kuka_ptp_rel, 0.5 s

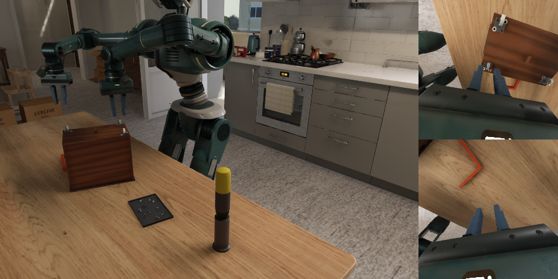R joints 89 52 -93 97 -92 86 -4, 483 -264 225, 1 -1 -100, 76 -65 1, 26. L joints 105 27 -109 112 -82 74 -27, 390 75 235, 0 0 -100, 95 -31 0, 24. Torso joints 443. Base. Camera 895 1104 577, -63 -68 -38, -73 68 1

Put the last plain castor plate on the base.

R: PTP_REL {A1 -0.61, A2 1.00, A3 -0.25, A4 1.59, A5 -0.59, A6 -0.65, A7 0.14}
R: GRIP(44.2)
L: PTP_REL {A1 0.35, A2 1.82, A3 -0.21, A4 1.51, A5 -0.22, A6 0.10, A7 0.69}
